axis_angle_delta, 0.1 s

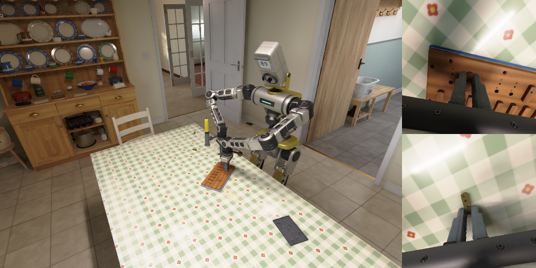R 278 -245 14, 0 0 -100, -21 -98 0, 11. L 391 -41 31, 0 -1 -100, 87 49 0, 11. Base. Camera 1137 885 936, -46 -76 -47, -84 54 -5

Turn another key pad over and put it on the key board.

right position: 0.0 0.0 0.0; gripper: 0.0
left position: 0.0 0.1 -0.2; gripper: 2.6
base: 0.0 0.0 0.0
